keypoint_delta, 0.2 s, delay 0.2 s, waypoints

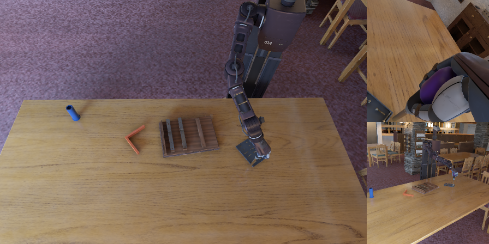R 394 1013 454, 7 100 4, 65 -1 -76, 22, tips 13 21 104, 20 54 104, 6 57 104, -8 36 47, -18 35 43. Base. Camera 1180, 1 85 52, 100 -2 0

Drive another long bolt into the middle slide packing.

R498499503510500486492499509t501516496i499494498m500491496r501499501l501498501 B500500500
